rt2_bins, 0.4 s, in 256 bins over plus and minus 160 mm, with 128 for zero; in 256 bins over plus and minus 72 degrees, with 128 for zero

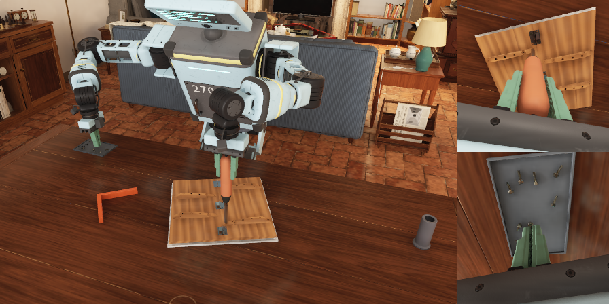R 360 -425 29, 0 6 -100, -99 -11 0, 2. L 633 239 200, 0 0 -100, 0 -100 0, 32. Base. Camera 1484 552 784, -82 -29 -50, -34 94 1

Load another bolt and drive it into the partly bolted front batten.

0 135 164 140 137 118 172 255 111 101 147 121 128 113 254 128 128 128
